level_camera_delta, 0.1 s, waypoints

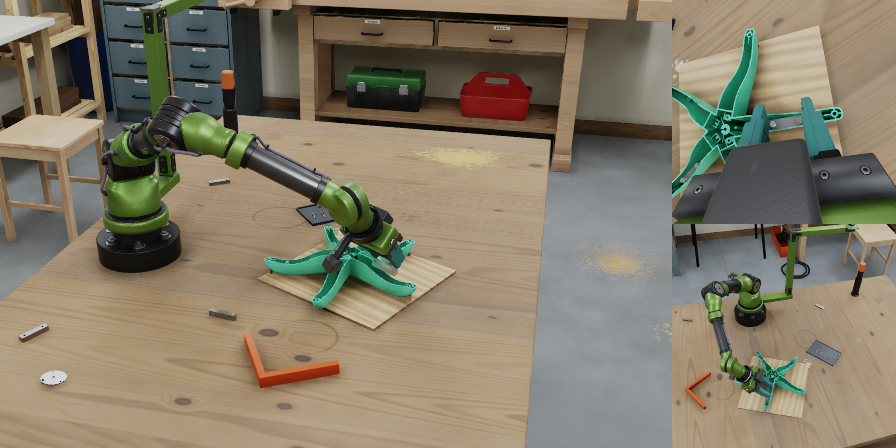R 91 724 1364, 35 74 58, 78 12 -62, 38. Camera 809, 0 44 90, 100 1 0

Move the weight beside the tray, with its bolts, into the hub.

R502507494500501500497
